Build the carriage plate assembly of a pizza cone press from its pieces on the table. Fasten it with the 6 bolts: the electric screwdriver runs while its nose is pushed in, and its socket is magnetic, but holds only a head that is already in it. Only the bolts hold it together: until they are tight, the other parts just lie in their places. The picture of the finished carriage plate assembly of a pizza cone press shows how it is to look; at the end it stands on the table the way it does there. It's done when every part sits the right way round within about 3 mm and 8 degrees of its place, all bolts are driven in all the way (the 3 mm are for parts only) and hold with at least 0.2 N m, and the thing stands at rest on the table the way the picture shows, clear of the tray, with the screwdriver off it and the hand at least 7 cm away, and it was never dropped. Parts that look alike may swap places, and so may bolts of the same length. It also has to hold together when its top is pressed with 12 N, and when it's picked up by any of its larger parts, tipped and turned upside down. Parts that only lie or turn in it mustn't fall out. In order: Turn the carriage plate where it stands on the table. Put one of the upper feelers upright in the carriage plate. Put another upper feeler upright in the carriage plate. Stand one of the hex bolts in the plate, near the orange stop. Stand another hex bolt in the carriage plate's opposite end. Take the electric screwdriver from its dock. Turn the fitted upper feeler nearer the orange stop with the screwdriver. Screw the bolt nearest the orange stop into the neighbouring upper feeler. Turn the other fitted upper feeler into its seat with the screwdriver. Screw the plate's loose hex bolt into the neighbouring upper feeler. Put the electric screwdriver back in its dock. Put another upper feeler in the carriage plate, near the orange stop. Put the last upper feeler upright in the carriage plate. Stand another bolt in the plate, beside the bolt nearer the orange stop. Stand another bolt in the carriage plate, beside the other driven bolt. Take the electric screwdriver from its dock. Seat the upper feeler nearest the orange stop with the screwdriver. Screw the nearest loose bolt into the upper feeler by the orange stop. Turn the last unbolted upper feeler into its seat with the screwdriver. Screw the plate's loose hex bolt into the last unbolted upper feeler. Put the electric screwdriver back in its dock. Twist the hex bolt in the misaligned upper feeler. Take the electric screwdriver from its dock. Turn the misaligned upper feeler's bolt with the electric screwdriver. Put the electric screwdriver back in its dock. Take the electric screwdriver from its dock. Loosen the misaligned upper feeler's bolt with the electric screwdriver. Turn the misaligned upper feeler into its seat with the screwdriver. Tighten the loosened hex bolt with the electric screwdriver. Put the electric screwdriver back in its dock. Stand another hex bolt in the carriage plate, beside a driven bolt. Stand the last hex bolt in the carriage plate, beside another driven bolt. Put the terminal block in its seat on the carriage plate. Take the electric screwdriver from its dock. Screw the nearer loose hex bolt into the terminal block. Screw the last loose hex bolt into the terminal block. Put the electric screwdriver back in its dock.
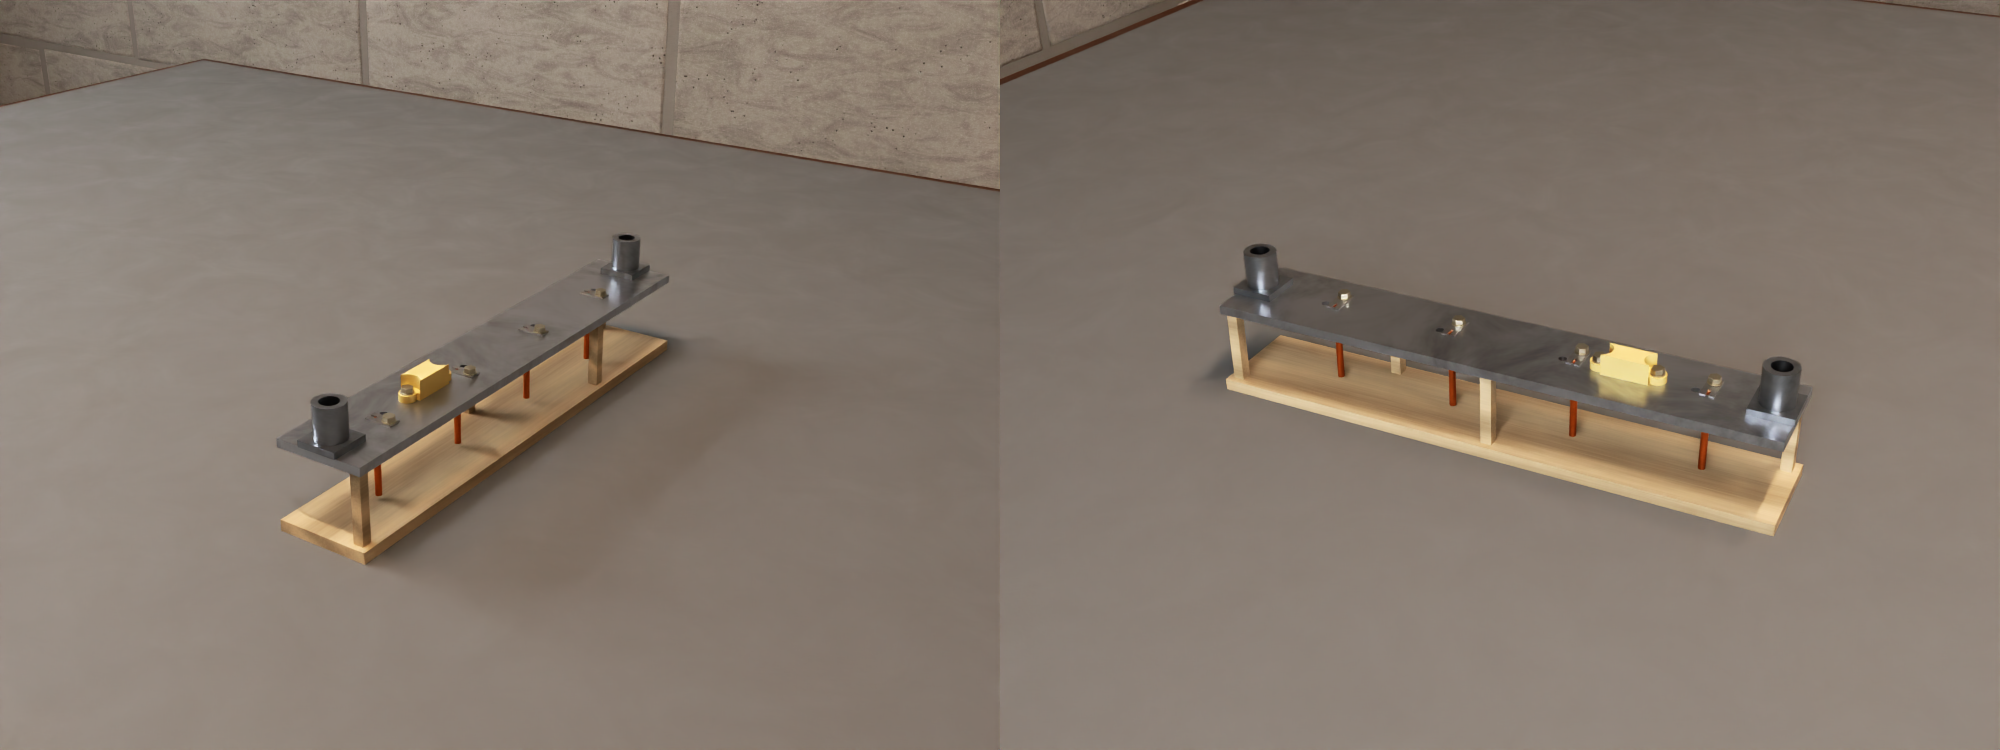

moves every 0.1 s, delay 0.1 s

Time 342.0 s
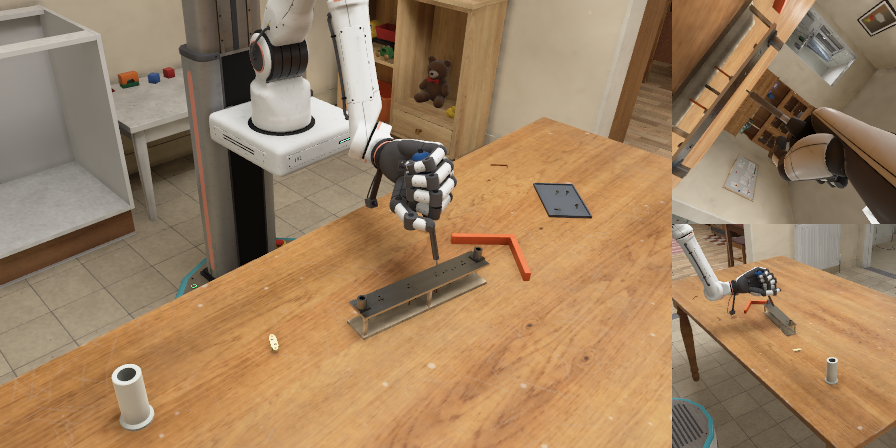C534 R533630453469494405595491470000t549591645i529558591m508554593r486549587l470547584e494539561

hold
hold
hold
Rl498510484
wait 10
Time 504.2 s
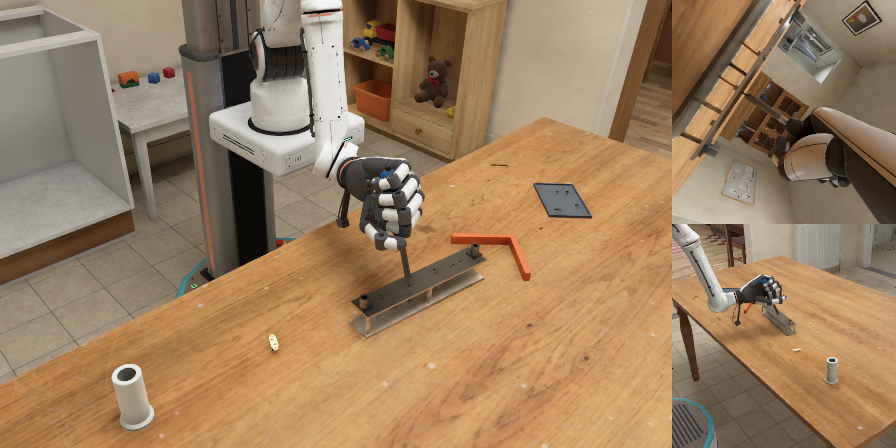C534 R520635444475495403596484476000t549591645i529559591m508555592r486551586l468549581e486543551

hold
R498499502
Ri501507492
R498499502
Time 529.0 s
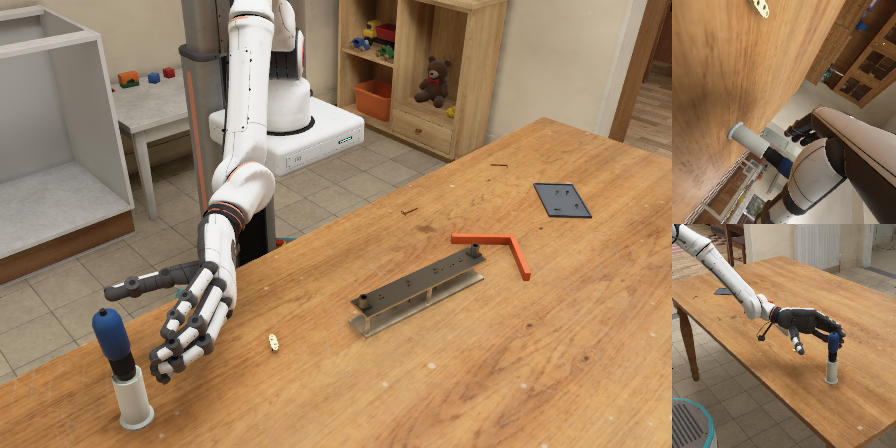C534 R434647401420519443560513421136t521485675i529649677m506649678r482650673l461643648e464552538

R501499501
hold
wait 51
Rm500495500r500499500
Ri497500500m500467496r500478501l500497501
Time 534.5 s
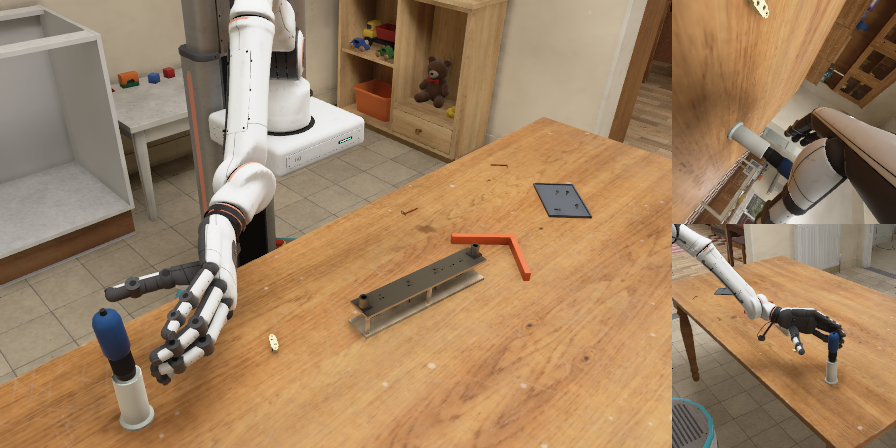C534 R434647401420519443559513421136t521485675i529649677m506649678r482650673l461643648e465552537

Ri494500500m501430471r501438488l503460507
Ri493500499m502427444r503413448l508422484
Rm503454439r503435426l509421444
Rm502483464r502474439l505458435
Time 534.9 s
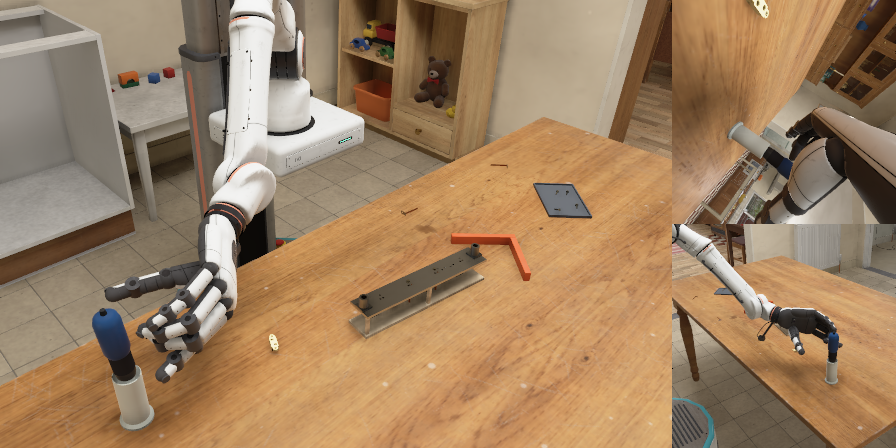C534 R434647401420519443559513421107t521485675i524648677m507579648r483583657l465596654e465552537

Rm501496487r501498471l501493456
Rm500498493l500502488
Rm500499494l501500497
Rl501500497
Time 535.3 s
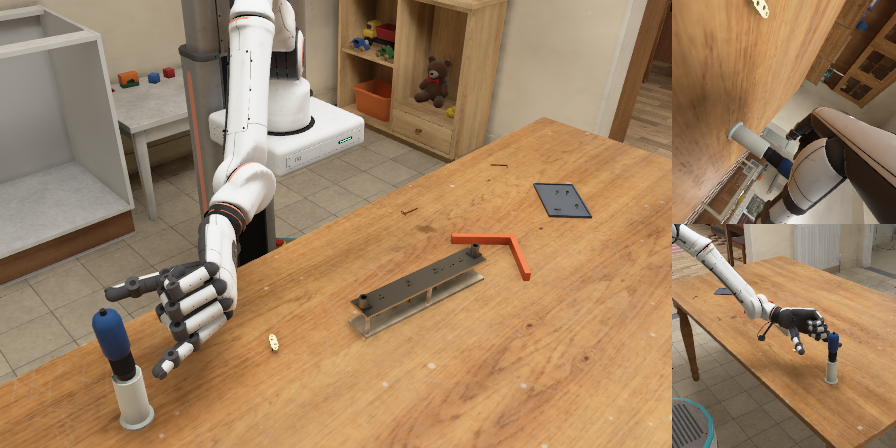C534 R434647401420519443559513421097t521484675i522644678m509563610r486557595l469555588e465552537

Rl501500497
hold
Rl500501499
hold
R500497502t500509501i499498500
R500494502t500515501i499492500
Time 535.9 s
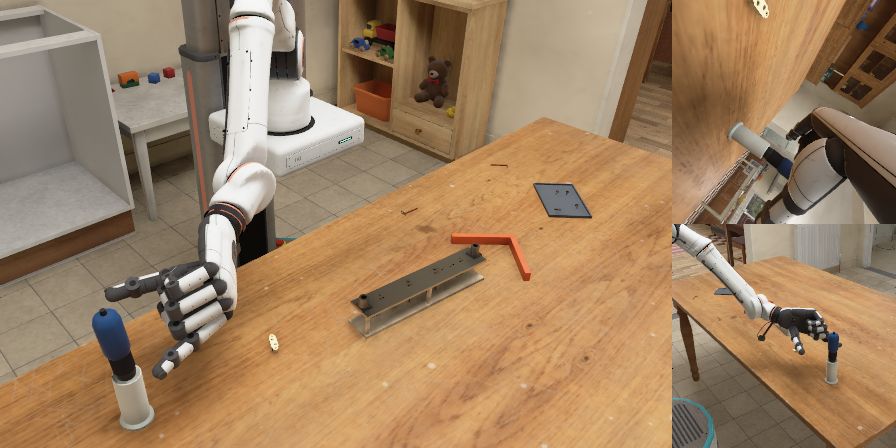C534 R434647401420519443559513421097t521485675i522644678m509562606r486557594l470555585e465552537

R504490503499499500500t500516501i500491500
R516487508499497499500t500514501i500493499
R529485513500495498500t500514500i500492499
R539487518499492497500t500513500i500490500
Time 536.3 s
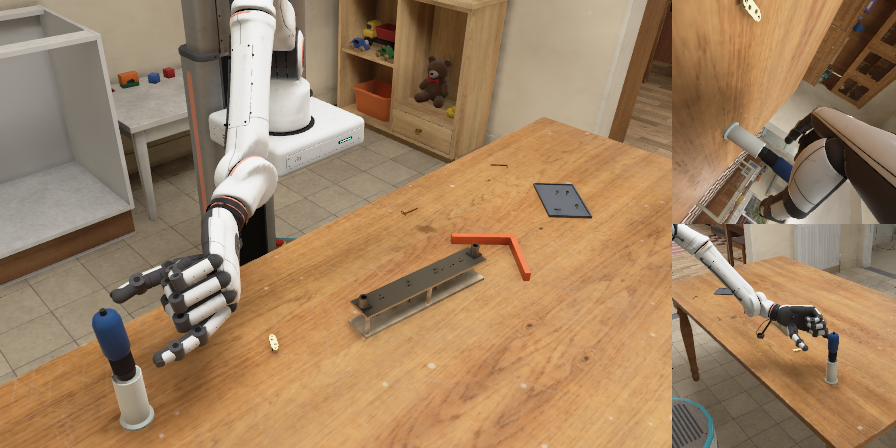C534 R437643402421520441561512422073t521502677i521632678m509562606r486557594l470556585e465549540

R544490520498489495500t500511500i500489500
R545492520498488494500t500509499i500488500
R544493519498489494500t500509493i500489497
R543494521499489494500t500509488i500489490
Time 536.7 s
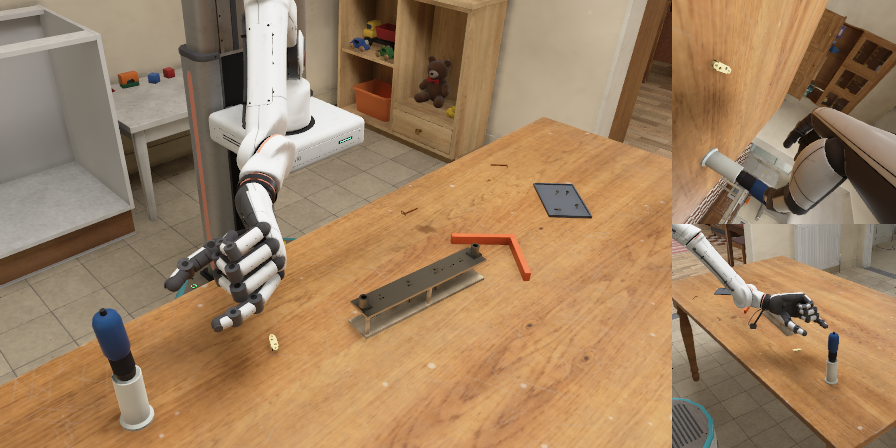C534 R456639410433523430573506432052t521517677i521619678m509562606r486557594l470556585e469542548

R542495524499488493500t500507487i501488481
R541497528500488492500t500502494i502489482
R539499529501488492500t502505489i502490489
R537499532502488492500t503510492i502490497
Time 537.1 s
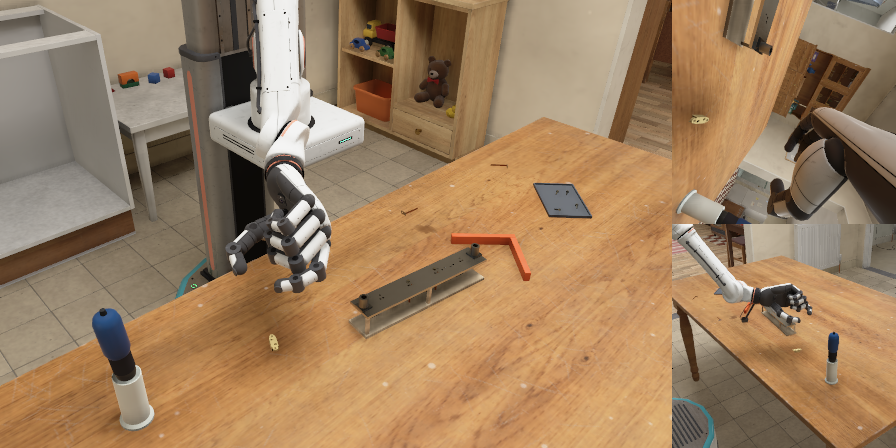C534 R476637420448528419584497445033t522528663i523602660m509562606r486557594l470556585e471537556

R534499535503488492500t502513493i501489500
R532498535503488492500i502488500
R532499535503488491500t500505499i500495500
R533500535504488491500t500503500i500494500
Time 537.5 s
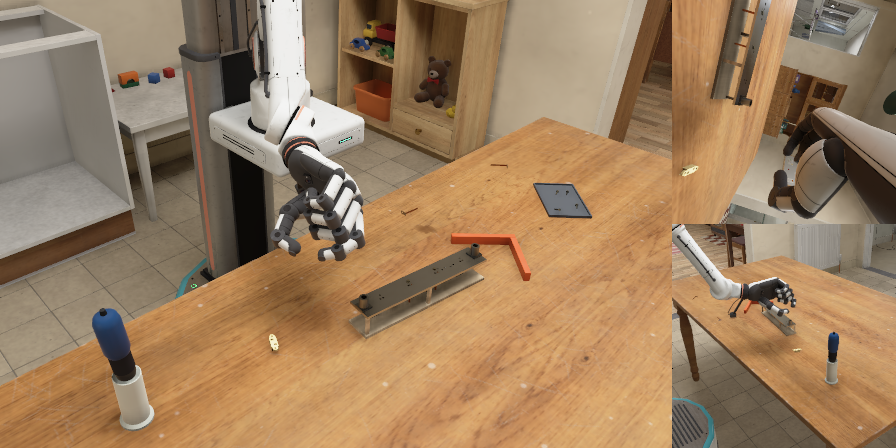C534 R493637434467536413591489461014t524540655i525589657m509561605r486557594l470556585e471532565

R533500535505488492500t500507500i500496500
R533500535505487492500t500509500
R532501535506487492500t500502499i501495498m500500499r500500499l501500499
R532501535507487492500t501506496i502490495m500500496r500500496l501500496
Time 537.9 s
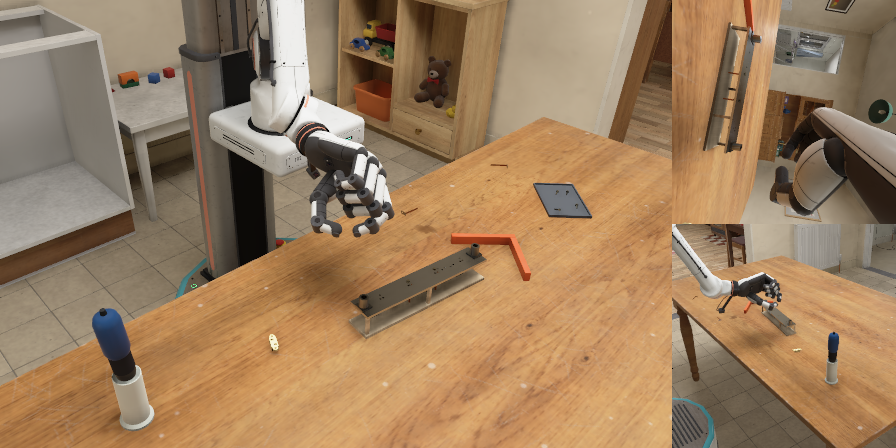C534 R508637450488544411595479477004t524547655i525584657m509561605r486557594l470556585e471529572

R534500535507487492500t502510494i503486493m500500495r500500496
R535498536507486493500t501510496i501491496m500500495r500500496l501501496
R534498535507486493500t499498503i498508504m500500499r500500499l501500500
R534499534508486493500t499496504m500500503r500500503l500500503
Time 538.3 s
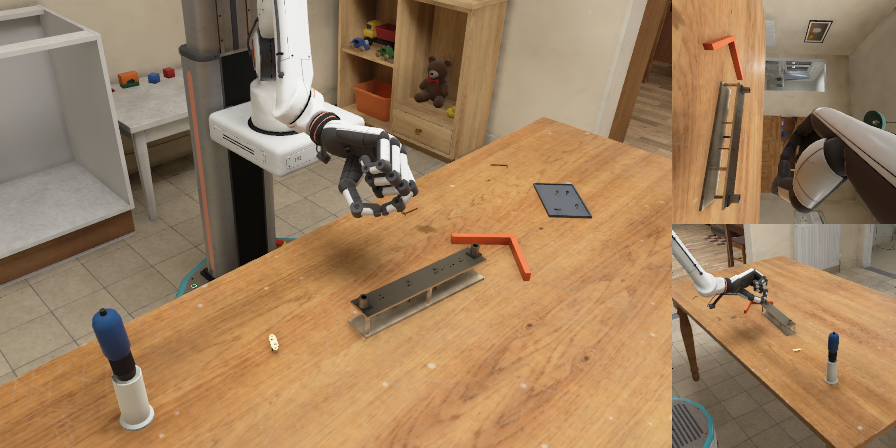C534 R524638466510553415595470492000t526555650i528572652m509561600r486557590l470556581e471527578

R534501533509485494500m500499505r500500503l500500503
R534501533509485495500m500500503r500500503l500500503
R533501534509485496500m500501503
R532501535509484497500
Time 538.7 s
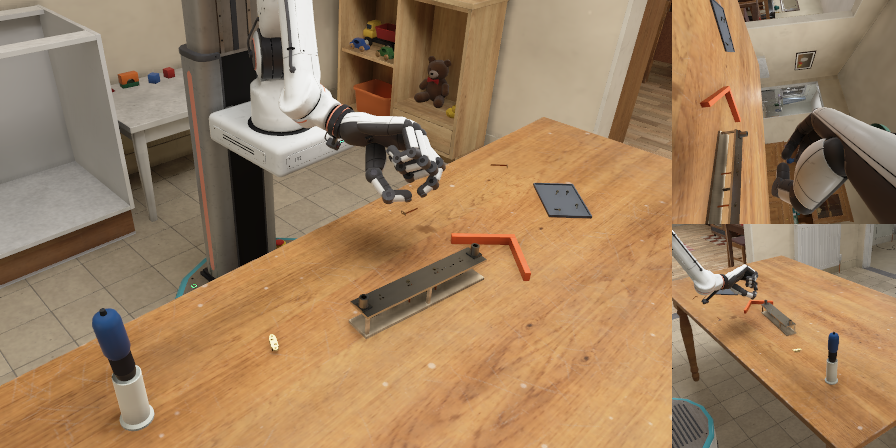C534 R540638481531560427592462508000t524551654i526582657m509561604r486557593l470556584e472526580

R532500535509483497500
R531498534509483498500
R531497533510483499500
R530498532509483500500
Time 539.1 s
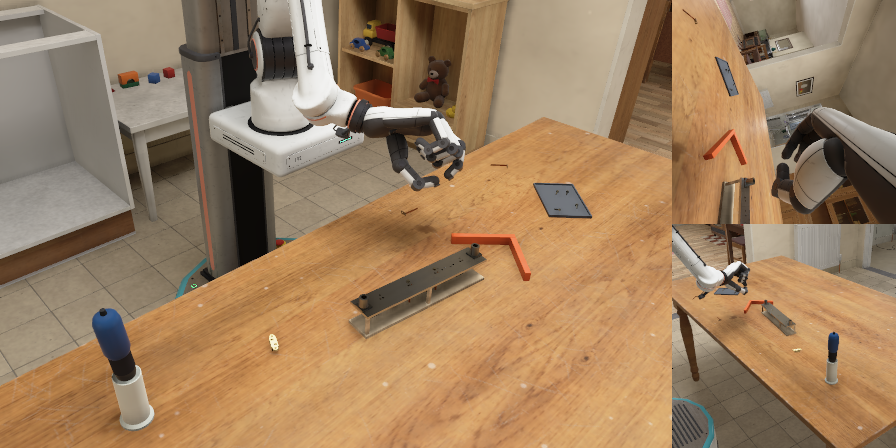C534 R555639497548568444587458524000t524551654i525583657m509562605r486557593l470556585e474527580

R531499531509483500500
R531499530508483501500
R531498530507482502500
R530498530507482503500
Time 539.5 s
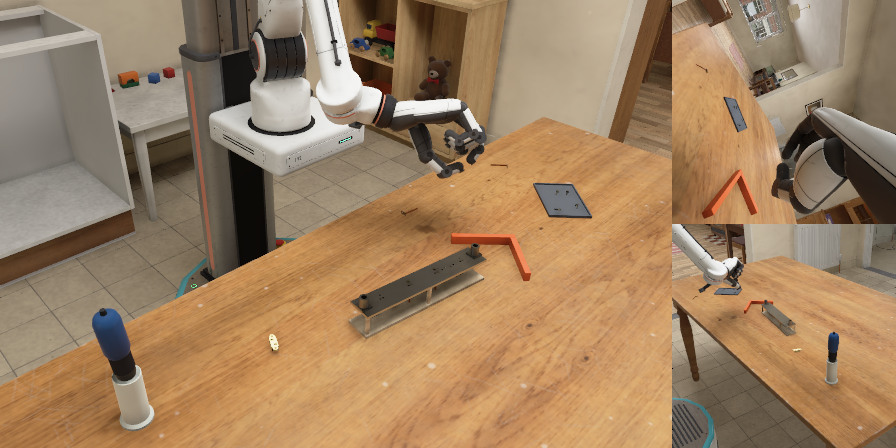C534 R570638512558574466580455539000t524551654i525583657m509562605r486557593l470556585e477528577

R529498529506483504500
R529499529505483505500
R531499530505482505500
R532499531504483505500
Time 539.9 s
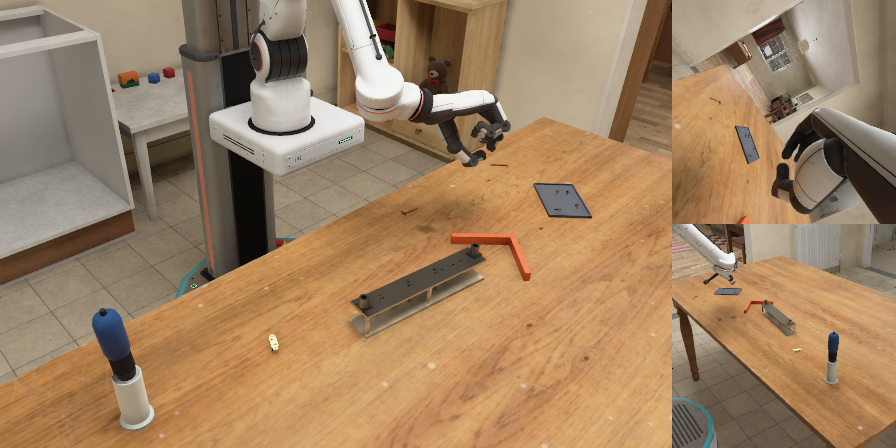C534 R581638525559580485573456553000t524551654i525583657m509562605r486557593l470556585e484530574

R532500532503483506500
R531501531501483507500
R530503530501484507500
R527507532501485508500
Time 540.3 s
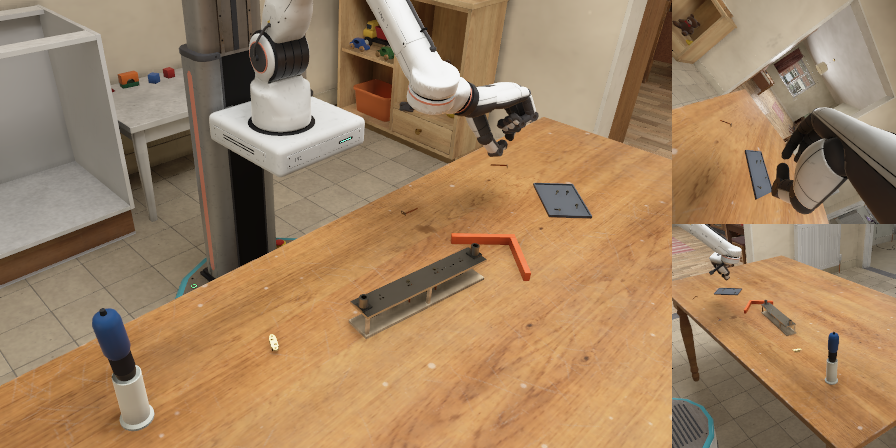C534 R597639542550587505559462571000t524551654i525583657m509562605r486557593l470556585e494534571

R523511534500485509500
R519513534499485510500
R517515532499487511500
R515518531499488511500
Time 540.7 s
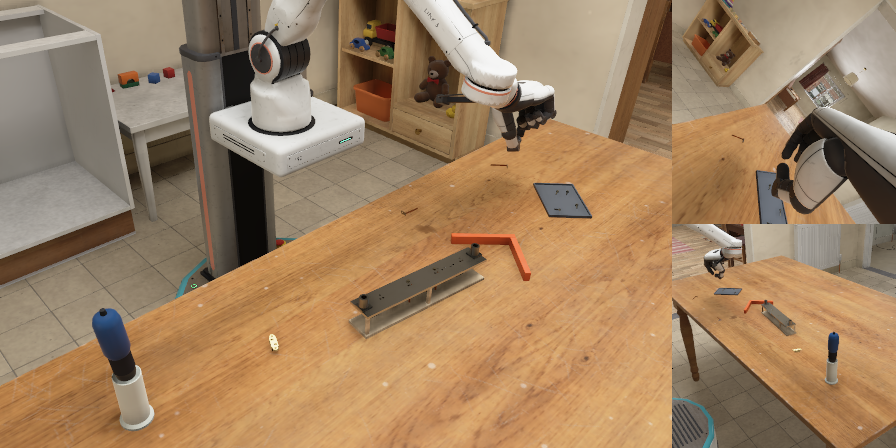C534 R606644555536592514548469582000t524551654i525583657m509562605r486557593l470556585e506540570

R513521531498488512500
R512522532496488512500
R513523532495489512500
R513525532494489512500
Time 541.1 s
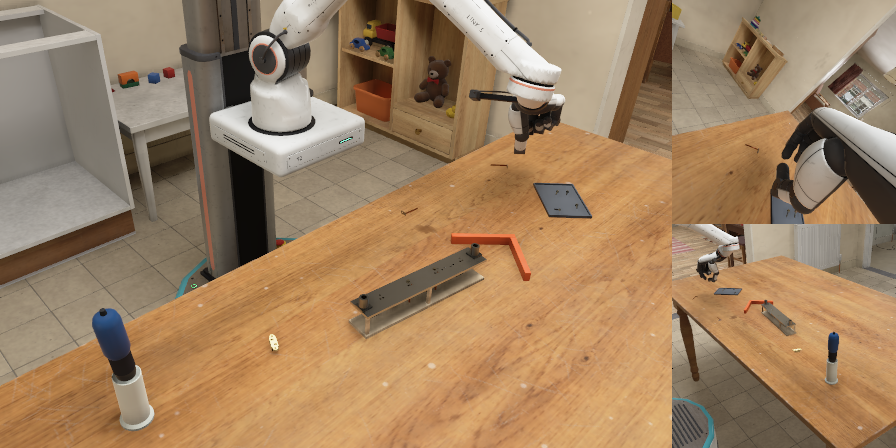C534 R612655571512598516535481592000t524551654i525583657m509562605r486557593l470556585e520548571

R512525531493489511500
R511524532491490510500
R510523530491491508500
R508520525495494504500
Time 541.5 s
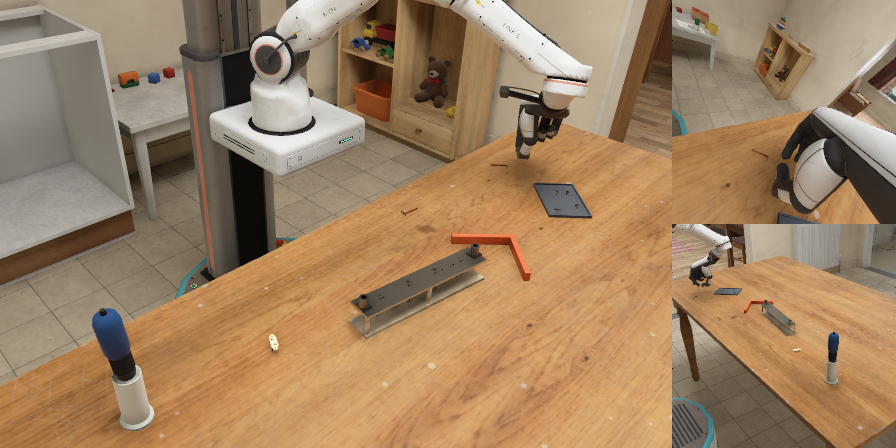C534 R617667585491600505521497598000t524551654i525583657m509562605r486557593l470556585e533559578

R505515517499497501500
R502508507
R500504502500500499500
R499500500500500499500
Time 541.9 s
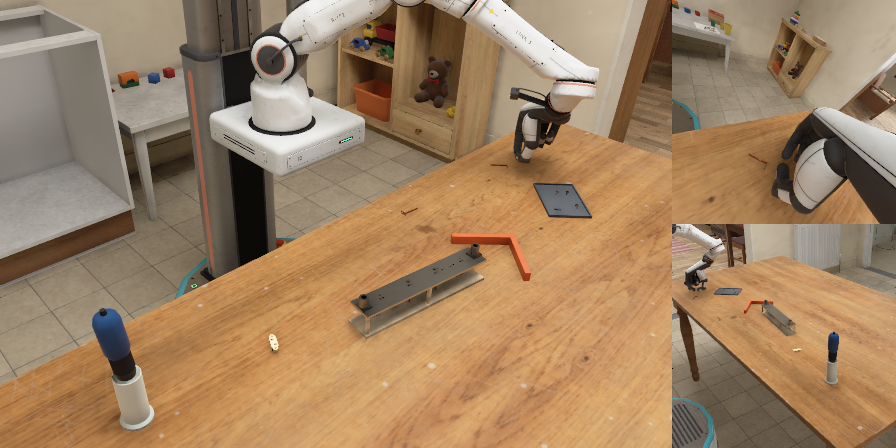C534 R619675593486599500514502599000t524551654i525583657m509562605r486557593l470556585e539566582

R499499500
hold
hold
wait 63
R496500500
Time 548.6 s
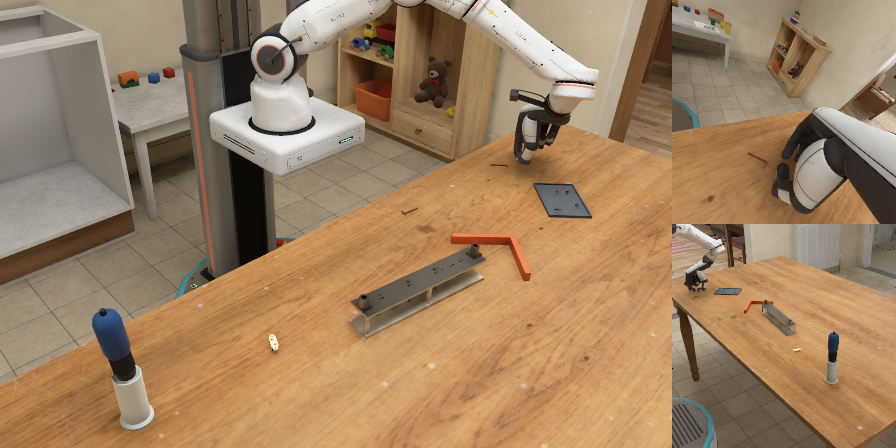C534 R620675593487599500514502599000t524551654i525583657m509562605r486557593l470556585e539566582

R493502500
R487503500
R483503500
R482504500
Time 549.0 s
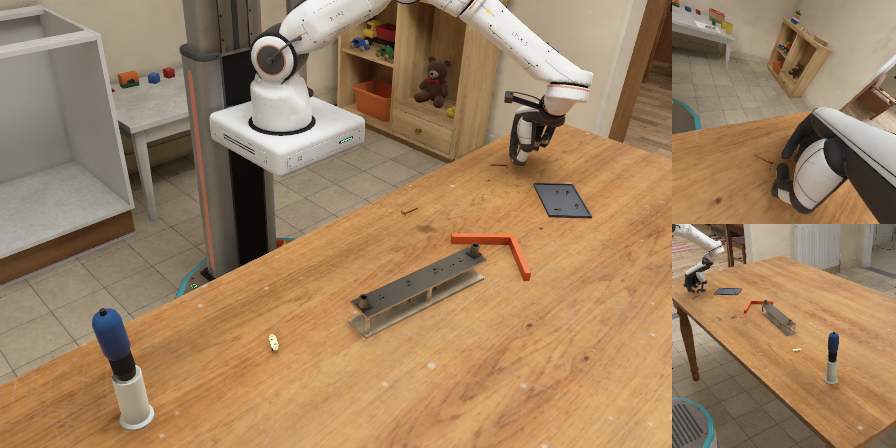C534 R616676593487599500514502599000t524551654i525583657m509562605r486557593l470556585e538564582

R485504501500499500500
R490504500
R495504499
R498505499
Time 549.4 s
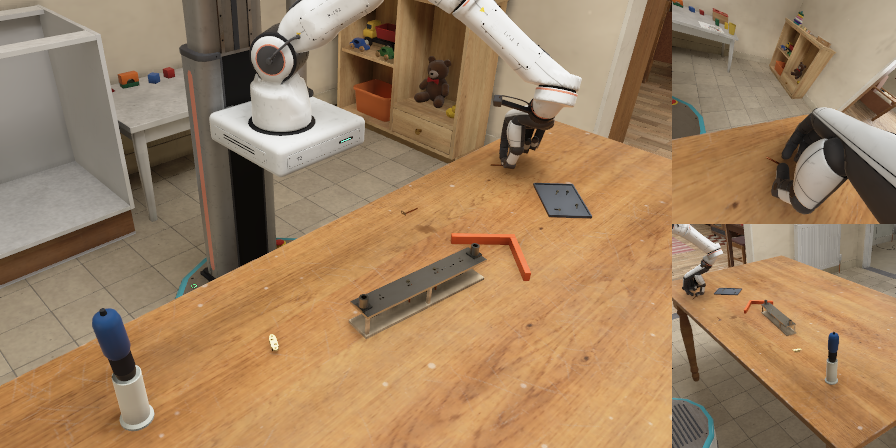C534 R611679593487599499513502599000t524551654i525583657m509562605r486557593l470556585e536560582

R499505500
R499503500
R499501500
hold
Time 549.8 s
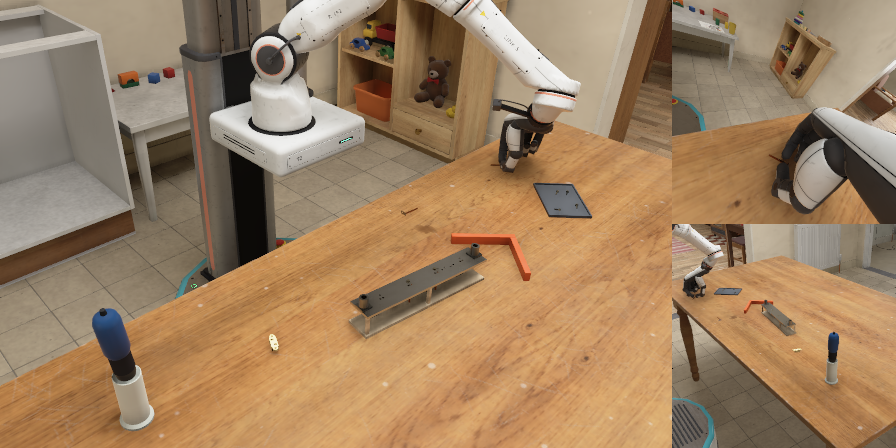C534 R611681592487599499513502599000t524551654i525583657m509562605r486557593l470556585e536562581

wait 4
R499500501
R499501502501500500500
hold
R498502500
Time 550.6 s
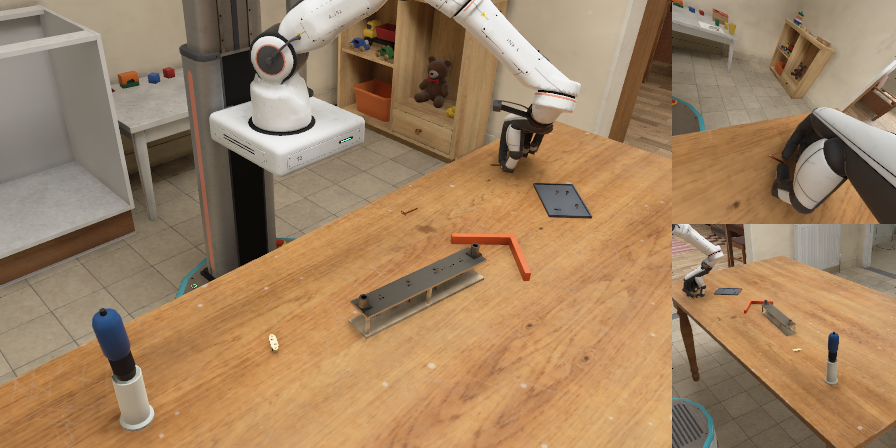C534 R611681593487599500513502599000t525551654i526582656m509562605r486557593l470556585e537562581

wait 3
Rt500499501
hold
R498501500
R498500500499500500500
Rt500504501i501496501
hold
R498500500t500504500i501495500
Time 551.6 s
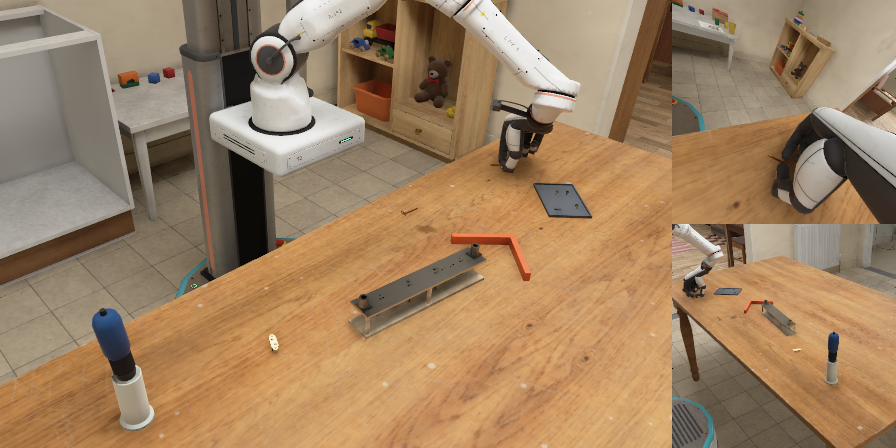C534 R611681593487599500513502599000t525551654i526582657m509562606r486557593l470556585e537562582

Rt500504500i500495500
Ri500495500
Rt500503500
R499500500t500500499i500499499
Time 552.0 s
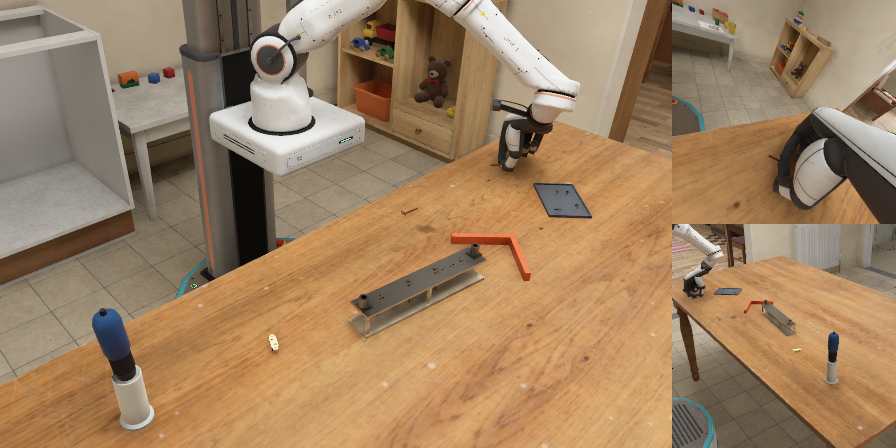C534 R611681593487599500513502599000t525557655i526576657m509562606r486557593l470556585e537562582

Rt500503498i500496498m500500497r500501498l500500498
Rm500499495r500500496l501500496
R499499500r500500496
Rm500500495r500500496l501501496
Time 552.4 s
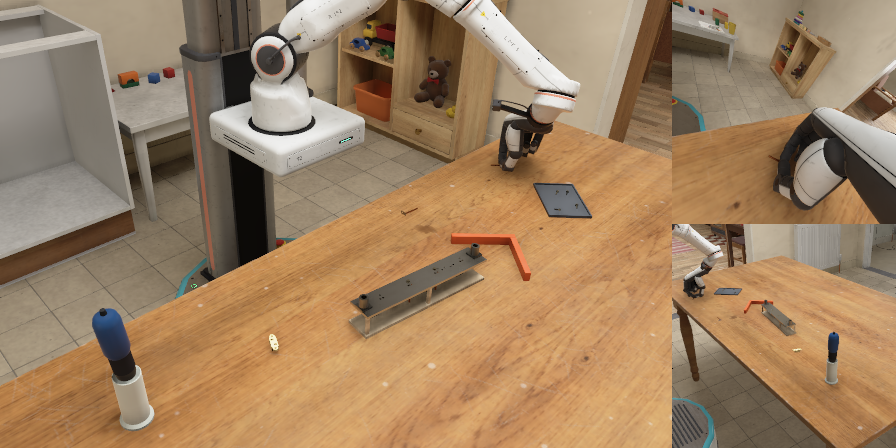C534 R611681593487599500513502599000t525557654i527574656m509562603r486557591l470556583e537562582

Ri500498499m500500495r500500496l500501496
Rr500501496
Rm500501496l500501497
Rr499502498
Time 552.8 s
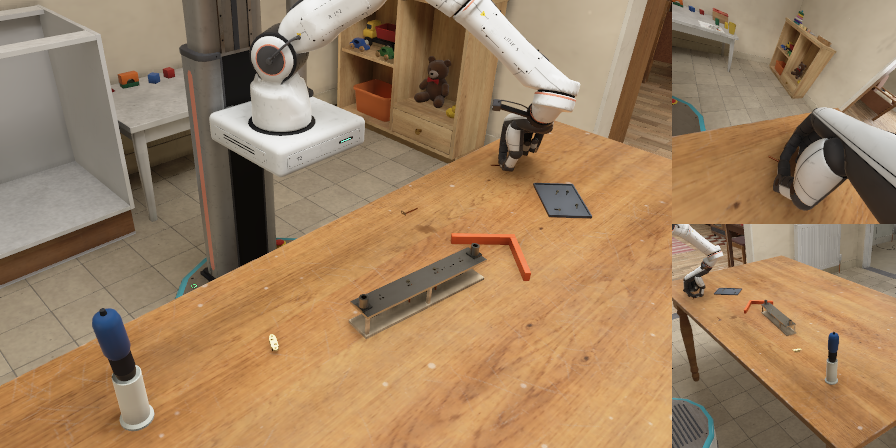C534 R611681593487599499513502599000t525557654i527574656m509561597r486557586l470557578e537562582

hold
R499498500r499502499
R499495500
R498490501
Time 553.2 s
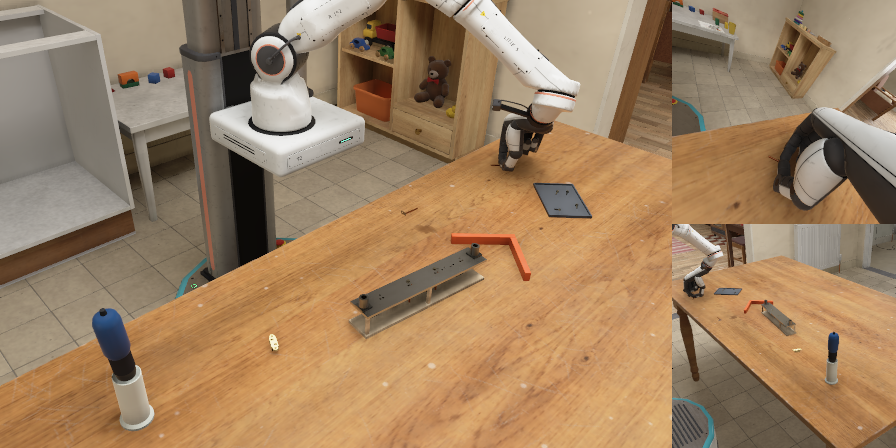C534 R611681593487599499513502599000t524557654i527574656m509563594r486559584l469558576e537562582

R498486501
R499487501
R500490500
R499494500
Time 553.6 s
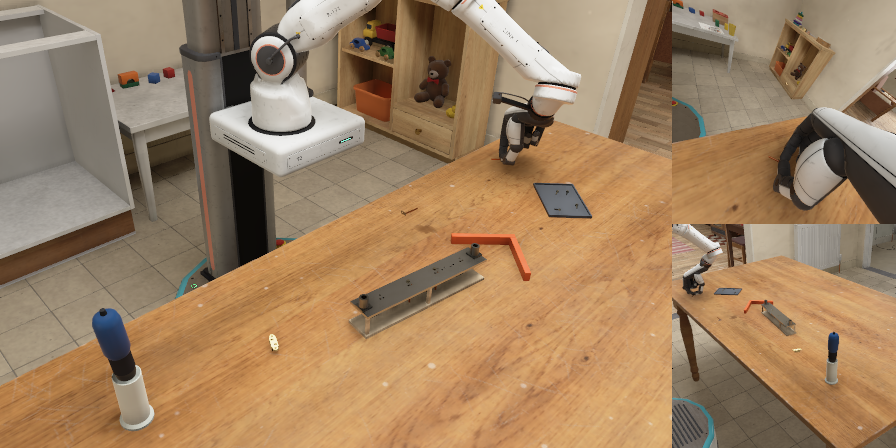C534 R611676593487599499513502599000t524557654i527574656m509563594r486559584l469558576e535559582

R499497500
hold
hold
hold
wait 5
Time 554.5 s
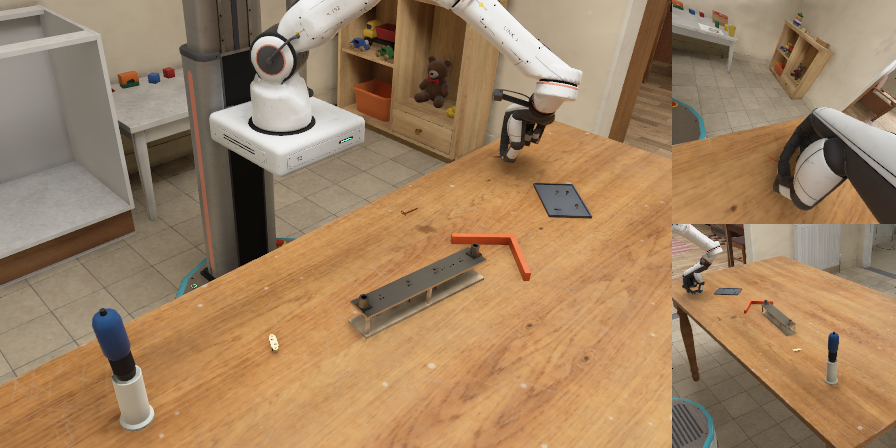C534 R611675593487599500513502599000t524557654i527574656m509563594r486559584l469558576e535559582

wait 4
R499498500i500499500
R499494499
R497487496500500498500
R493477487501501496500
R489468478502501493500
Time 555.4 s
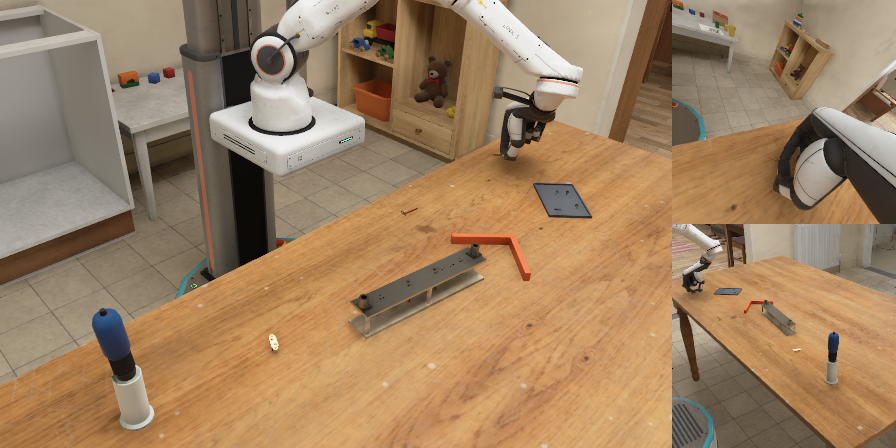C534 R611673593488599499513502599000t524557654i527574656m509563594r486559584l469558576e533557582

R486463471503500490500
R484463466503500488500
R483468460503501488500
R481474456503501488500
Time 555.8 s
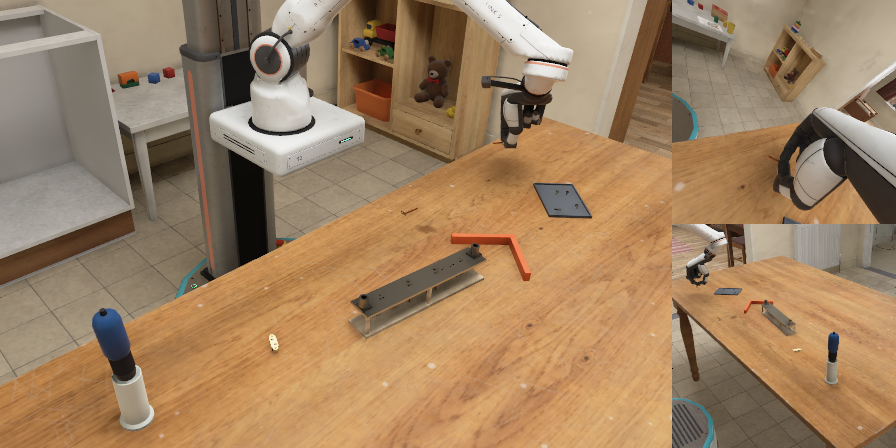C534 R606658581503600503514497599000t524557654i527574656m509563594r486559584l469558576e521546579

R480483454502502489500
R481489453501503490500
R480493452501503490500
R480495451501504489500
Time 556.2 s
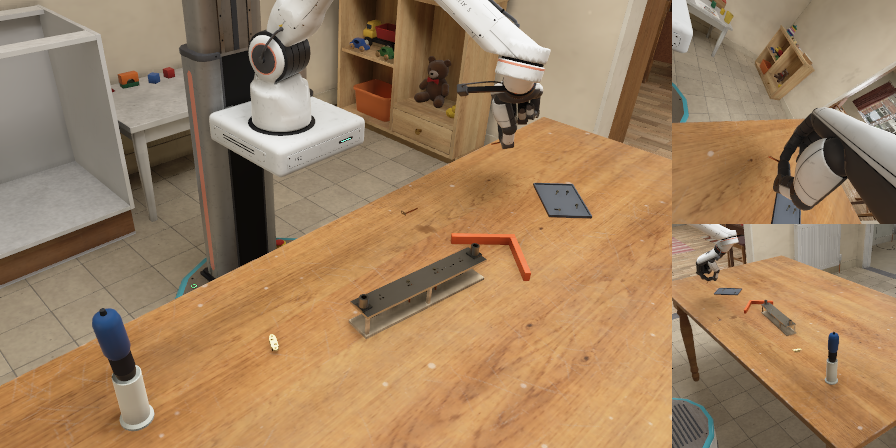C534 R600649563519598506516491598000t524557654i527574656m509563594r486559584l469558576e510541572

R480497452500504489500
R480497452499504489500
R479497453498504489500
R478498452497504489500
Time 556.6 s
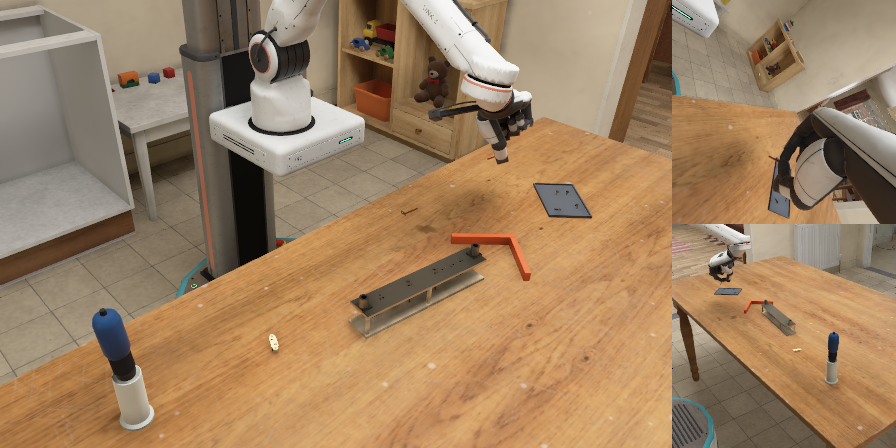C534 R591647539539592505520486597000t524557654i527574656m509563594r486559584l469558576e503540565

R478498452496504489500
R479497452495505488500
R479497452494504488500
R478499452493504488500
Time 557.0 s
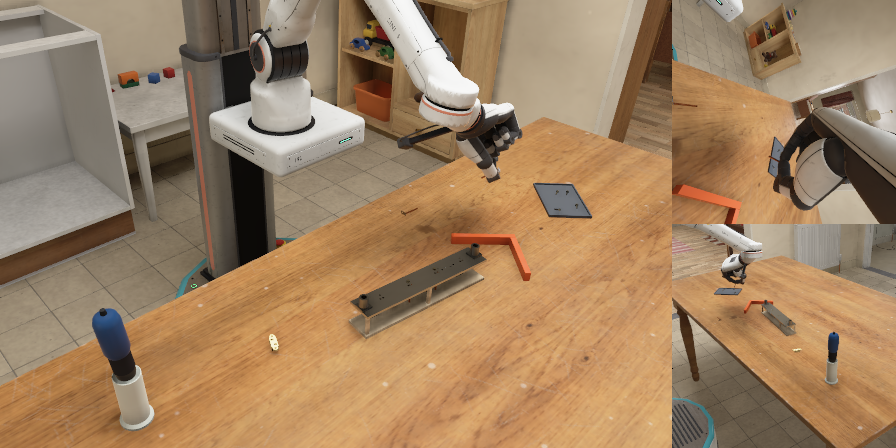C534 R584645520553585499523487596000t524557654i527574656m509563594r486559584l469558576e496542557

R478502453492504488500
R479505454492504489500
R479510454492504489500
R480516456492503489500t501503499
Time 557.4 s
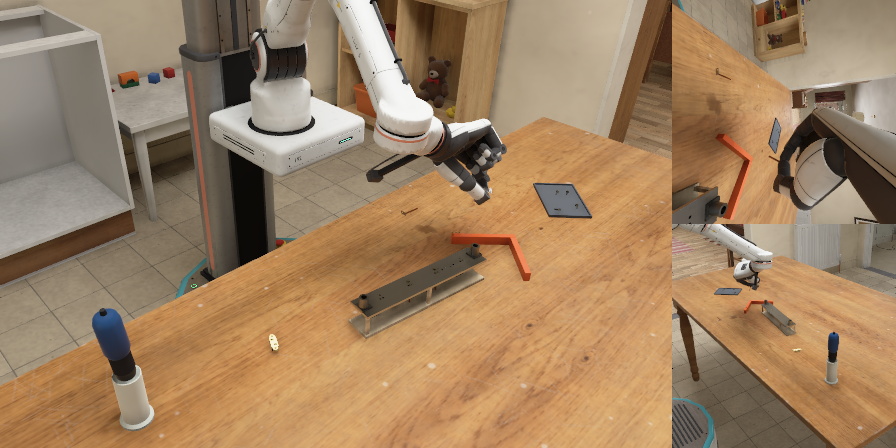C534 R575645498568573488526491596000t524557654i527574656m509563594r486559584l469558576e490546548

R482520459492503490500
R485521466493503492500
R489518477495502495500t501503498i500498499
R493514487497502498500
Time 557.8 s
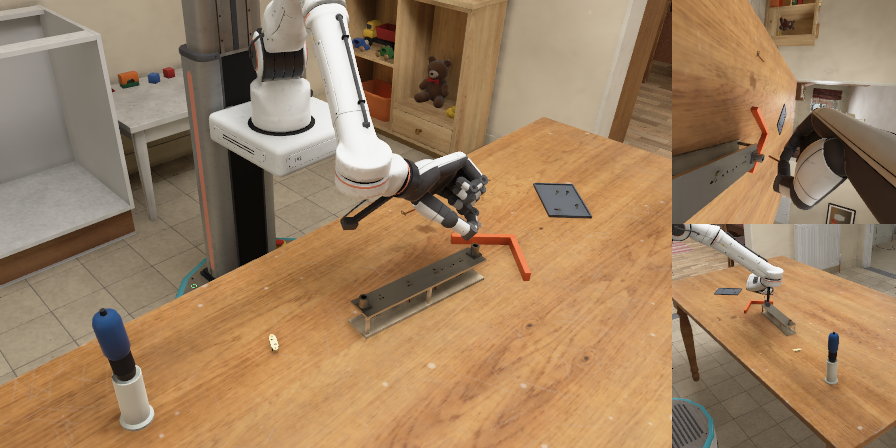C534 R566653477578558478529498596000t525557655i527574657m509563594r486559584l469558576e485555537

R497508495
R499505500
hold
hold
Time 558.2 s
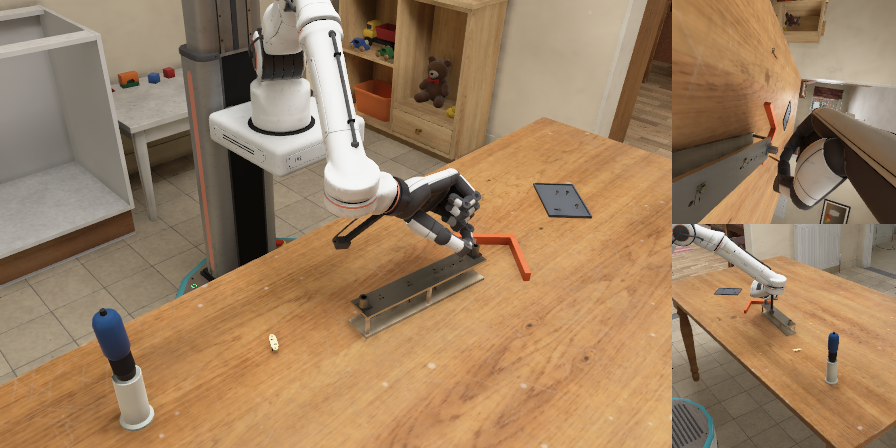C534 R564657472579555475531499595000t525557654i527574656m509563594r486559584l469558576e485558534

hold
hold
hold
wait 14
R500499501500500499500t501504498m500500499r500500499
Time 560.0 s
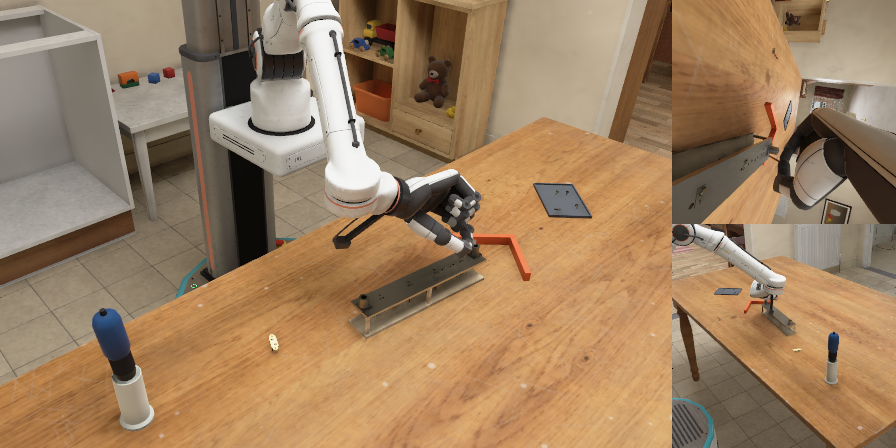C534 R565658473579556475531499595000t525557654i527574656m509563594r486559584l469558576e485558535

R499501501499500497500t501505498i501497499m500500498r500501498l500501498
R497503502498500494500m500501497r500501497
R495505504497500489500t501505497m500501497r500501497l500501497
R495505504496501487500m500501497r500501497
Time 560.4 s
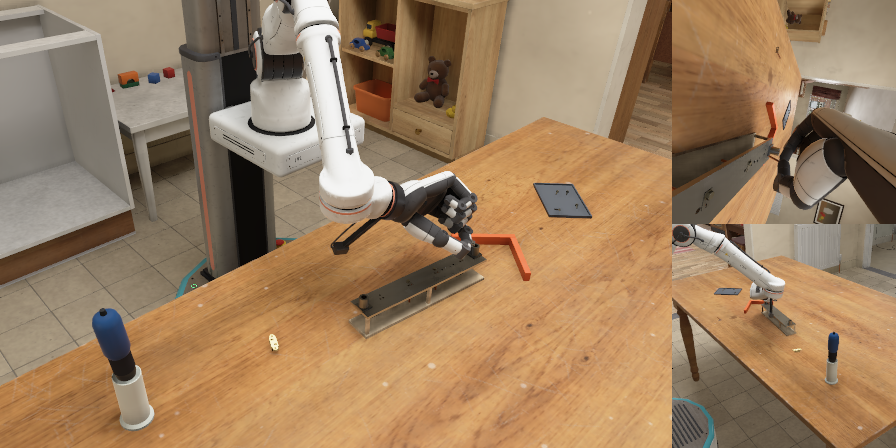C534 R564658473583550474531499595000t525558655i527574657m510563592r486560582l469559574e484559534

R496505503497501490500
R498504502498500495500
hold
R500501501
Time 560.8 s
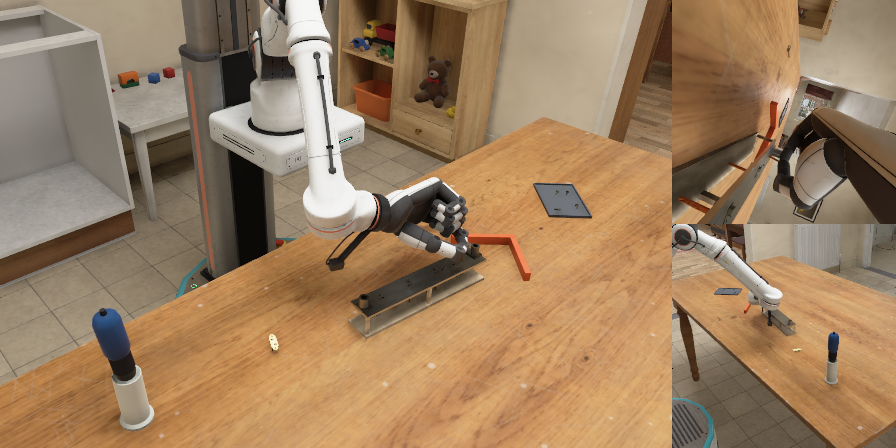C534 R563660474588538471531499595000t525558655i527574657m510564590r486561580l469559572e482561531

hold
hold
Ri500497499
hold
